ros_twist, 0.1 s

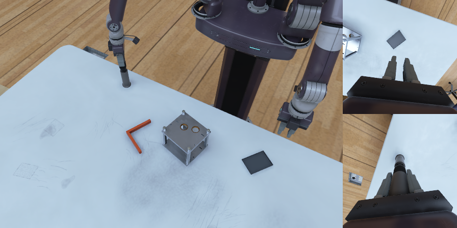R 301 -513 935, 1 -1 -100, 81 59 0, 38. L 403 293 1050, 0 0 -100, -7 100 0, 22. Base. Camera 1037 190 1863, -50 -29 -81, -49 87 0

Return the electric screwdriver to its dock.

right_twist: {linear: {x: -0.005, y: 0.005, z: -0.013}, angular: {x: 0.00, y: 0.00, z: 0.00}}
right_gripper: {position: 0.000}
left_twist: {linear: {x: 0.000, y: 0.000, z: 0.000}, angular: {x: 0.00, y: 0.00, z: 0.00}}
left_gripper: {position: 0.022}
cmd_vel: {linear: {x: 0.000, y: 0.000}, angular: {z: 0.00}}
